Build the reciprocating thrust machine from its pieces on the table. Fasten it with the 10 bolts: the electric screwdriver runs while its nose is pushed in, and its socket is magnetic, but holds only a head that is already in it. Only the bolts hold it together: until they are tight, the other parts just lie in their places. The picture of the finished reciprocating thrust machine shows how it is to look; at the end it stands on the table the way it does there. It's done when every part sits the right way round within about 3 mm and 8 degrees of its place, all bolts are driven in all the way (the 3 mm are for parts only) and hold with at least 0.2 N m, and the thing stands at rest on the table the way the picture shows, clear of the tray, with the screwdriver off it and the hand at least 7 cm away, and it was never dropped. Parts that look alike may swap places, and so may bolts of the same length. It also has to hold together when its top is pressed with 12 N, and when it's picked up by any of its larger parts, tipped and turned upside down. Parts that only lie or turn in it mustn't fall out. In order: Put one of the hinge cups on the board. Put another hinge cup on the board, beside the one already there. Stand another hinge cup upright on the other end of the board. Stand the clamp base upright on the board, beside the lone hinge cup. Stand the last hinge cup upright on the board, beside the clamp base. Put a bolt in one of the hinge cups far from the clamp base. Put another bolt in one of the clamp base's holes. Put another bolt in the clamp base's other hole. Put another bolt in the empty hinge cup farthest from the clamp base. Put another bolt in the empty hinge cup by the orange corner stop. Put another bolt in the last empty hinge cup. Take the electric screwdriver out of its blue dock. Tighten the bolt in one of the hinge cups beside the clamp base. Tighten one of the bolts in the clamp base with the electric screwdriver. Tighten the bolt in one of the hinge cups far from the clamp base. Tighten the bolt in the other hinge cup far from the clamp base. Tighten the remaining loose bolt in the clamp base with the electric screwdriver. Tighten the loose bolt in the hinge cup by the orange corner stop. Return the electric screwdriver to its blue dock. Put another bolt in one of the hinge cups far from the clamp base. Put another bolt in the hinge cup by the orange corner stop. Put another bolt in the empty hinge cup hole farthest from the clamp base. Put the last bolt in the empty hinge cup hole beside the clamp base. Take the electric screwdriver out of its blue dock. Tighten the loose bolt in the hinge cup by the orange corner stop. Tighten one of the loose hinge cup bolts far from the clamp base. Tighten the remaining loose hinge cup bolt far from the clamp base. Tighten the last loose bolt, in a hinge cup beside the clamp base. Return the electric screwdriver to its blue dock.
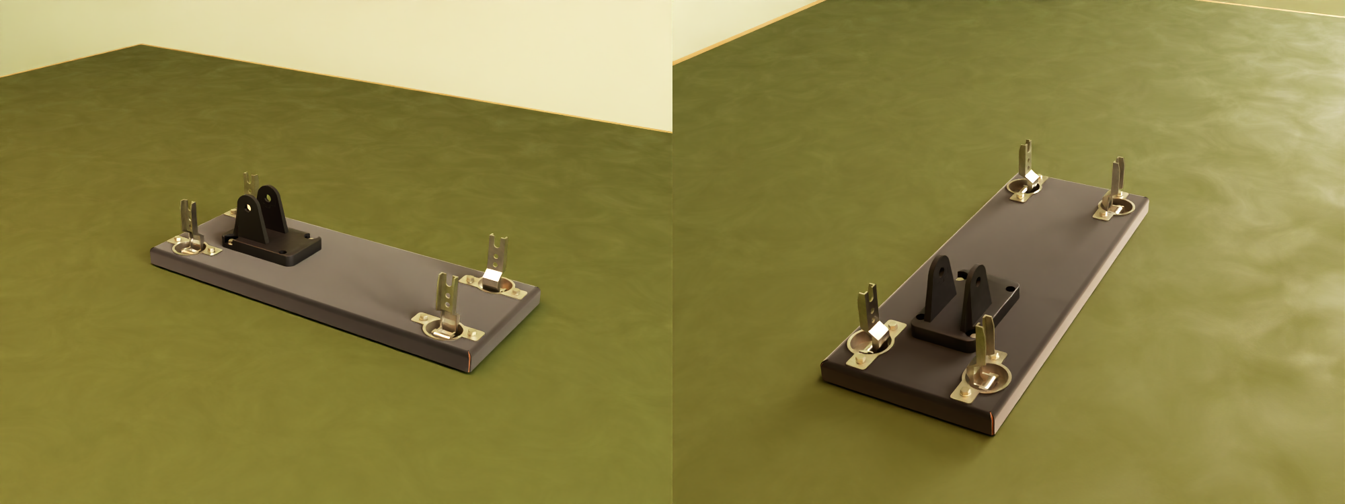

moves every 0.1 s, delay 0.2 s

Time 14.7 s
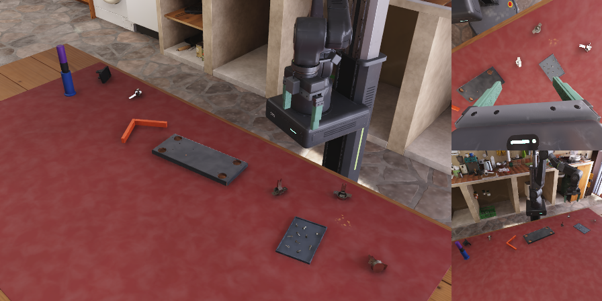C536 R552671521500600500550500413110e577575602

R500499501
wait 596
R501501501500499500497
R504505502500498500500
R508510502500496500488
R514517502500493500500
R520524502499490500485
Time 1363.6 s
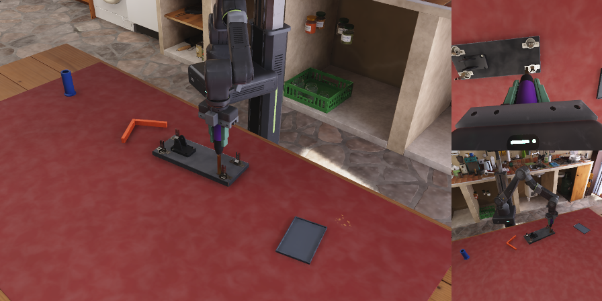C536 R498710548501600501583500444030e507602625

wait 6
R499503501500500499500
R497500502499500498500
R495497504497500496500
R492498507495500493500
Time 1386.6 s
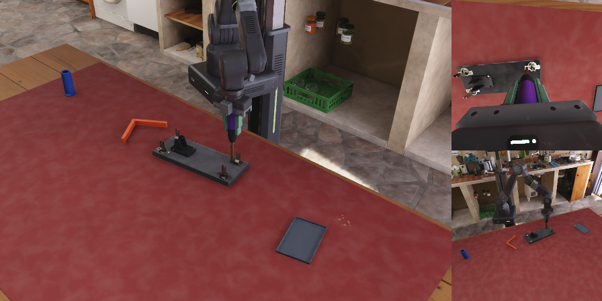C536 R508710564501600501583500445030e512594635

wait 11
R499502501
R500500501
R500498500
R500498500
hold
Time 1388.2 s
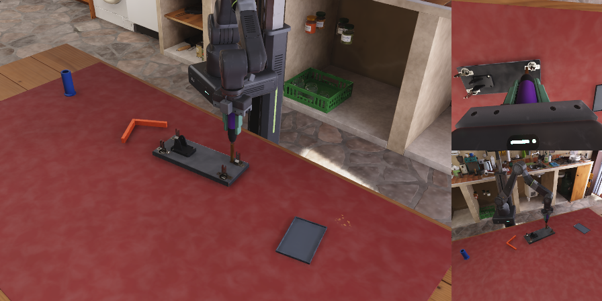C536 R508709564501600502583500444030e512593636

hold
R500501501
R500502501
R500503501
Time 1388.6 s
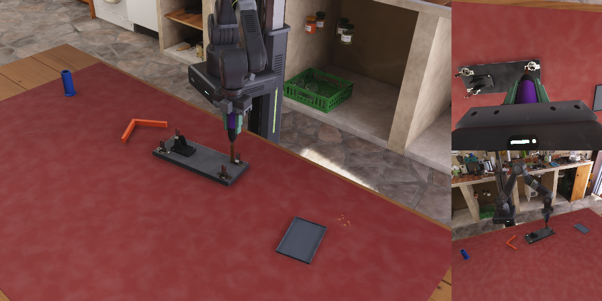C536 R508709564501600502583500444030e512593636

R500504501
R500505501
hold
R499504501
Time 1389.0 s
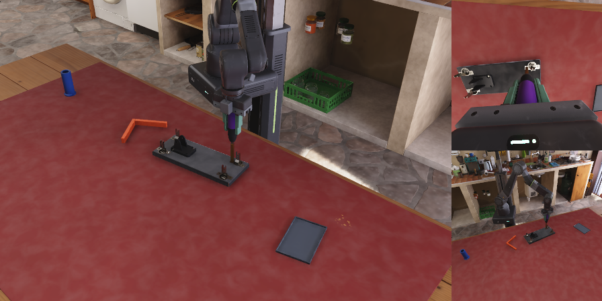C536 R508710564501600501584500445030e512593635

R499504501
hold
R500504500
hold
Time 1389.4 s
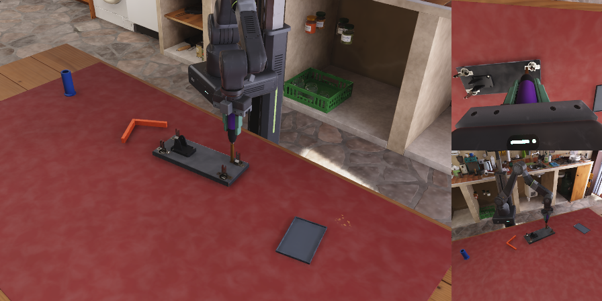C536 R508710564501600501583500444030e512594635

hold
hold
hold
hold
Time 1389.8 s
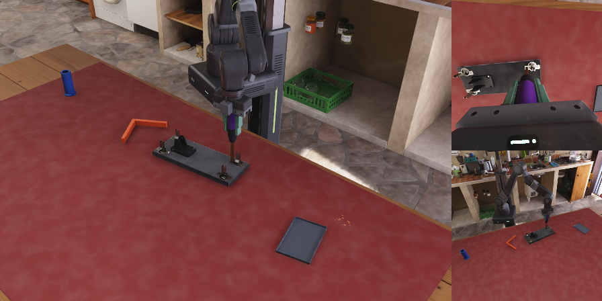C536 R508710564501600502583500444030e512594635

hold
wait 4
R499502502499500499500
R497499503497500497500
R494498504496500495500
